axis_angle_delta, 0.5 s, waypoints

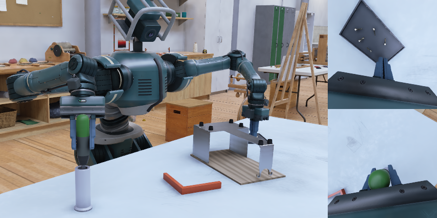R 414 -594 176, 36 -30 -88, -64 -77 0, 32. L 428 292 33, 0 -3 -100, 97 -25 1, 2. Base. Camera 1180 -1194 465, -63 75 -20, 76 65 2

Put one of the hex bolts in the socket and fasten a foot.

right position: 0.3 0.7 8.6; rotation: 0.14 0.31 0.94 0.6; gripper: 0.0
left position: 3.2 -6.5 6.9; rotation: -0.98 0.20 0.06 20.0; gripper: 0.0
base: 0.0 0.0 0.0
